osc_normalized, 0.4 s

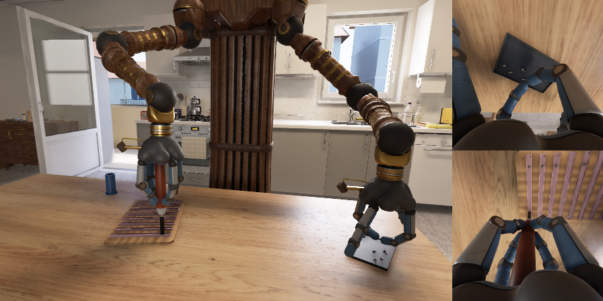R 729 -90 128, 6 -2 -100, -85 52 -6, 22, tips 0 -20 178, 21 -1 178, 1 21 177, -21 1 177. L 656 512 34, 0 0 -100, -70 -72 0, 5, tips 0 12 163, 145 0 158, 0 -12 163, -146 0 157. Base. Camera 1362 241 408, -96 -21 -20, -22 98 1

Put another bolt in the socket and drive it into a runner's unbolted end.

[-0.003, 0.004, -0.035, 0.000, 0.000, 0.000, 0.93, 0.000, 0.000, 0.000, 0.000, 0.000, 0.000, 0.000, 0.000, 0.000, 0.000, 0.000, 0.000, 0.000, 0.000, 0.000, 0.000, 0.000, 0.000, 0.95, 0.000, 0.000, 0.000, 0.000, 0.000, 0.000, 0.000, 0.000, 0.000, 0.000, 0.000, 0.000, 0.000, 0.000, 0.000]
